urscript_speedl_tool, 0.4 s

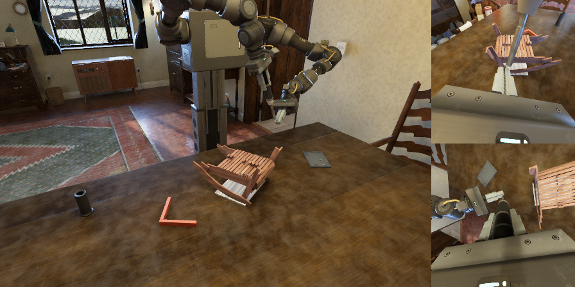R 199 254 980, 35 93 10, -55 29 -79, 31. L 273 423 1004, -44 47 -76, -77 24 59, 2. Base. Camera 657, -1 47 88, 100 2 0

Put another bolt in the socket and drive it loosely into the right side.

speedl(in_tool([0.000, 0.000, 0.000, 0.00, 0.00, 0.00]), a=5) # right
rq_move(255) # right
speedl(in_tool([0.001, 0.011, -0.002, 0.00, 0.07, 0.00]), a=5) # left
rq_move(255) # left
set_base([0.000, 0.000, 0.000])
